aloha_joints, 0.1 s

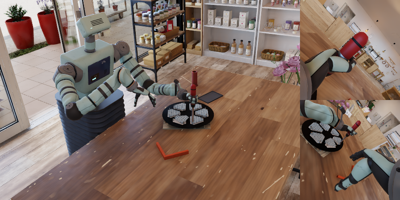R joints 71 49 -36 110 94 -101 60, 542 -100 217, 1 0 -100, 82 57 1, 81, tips 13 -11 103, 18 87 105, 3 89 105. L joints 48 12 -7 78 35 -26 93, 726 76 192, 50 -86 4, -86 -50 10, 0, tips 30 -54 86, 17 -31 58, 4 -31 56. Torso joints 184. Base. Camera 1442 -1170 1007, -55 68 -48, 80 60 -7
[0.831, 0.202, -0.117, 1.369, 0.602, -0.459, 1.623, 0.00, 0.030, -0.054, 0.086, 0.017, -0.031, 0.058, 0.004, -0.031, 0.056, 1.244, 0.862, -0.625, 1.923, 1.643, -1.762, 1.054, 1.00, 0.013, -0.011, 0.103, 0.018, 0.087, 0.105, 0.003, 0.089, 0.105, 0.184, 0.000, 0.000, 0.000]

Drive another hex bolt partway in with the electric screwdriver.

[0.832, 0.203, -0.118, 1.369, 0.600, -0.463, 1.621, 0.00, 0.028, -0.055, 0.085, 0.018, -0.038, 0.048, 0.005, -0.039, 0.049, 1.244, 0.861, -0.626, 1.920, 1.643, -1.761, 1.053, 1.00, 0.013, -0.011, 0.103, 0.018, 0.089, 0.104, 0.003, 0.089, 0.105, 0.184, 0.000, 0.000, 0.000]
